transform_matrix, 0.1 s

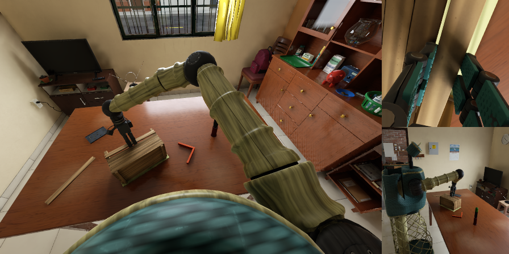R 661 260 174, -18 -10 -98, 86 46 -20, 31. Base. Head -10 48. Camera 129 -14 826, 66 -12 -74, -18 -98 0
matrix: -0.471 0.864 -0.176 0.661 0.882 0.461 -0.096 0.260 -0.002 -0.200 -0.980 0.174; gripper: 0.031
base: 0.000 0.000 0.000
head: -0.177 0.833

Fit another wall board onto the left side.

matrix: -0.472 0.861 -0.190 0.660 0.882 0.461 -0.101 0.260 0.001 -0.215 -0.977 0.172; gripper: 0.028
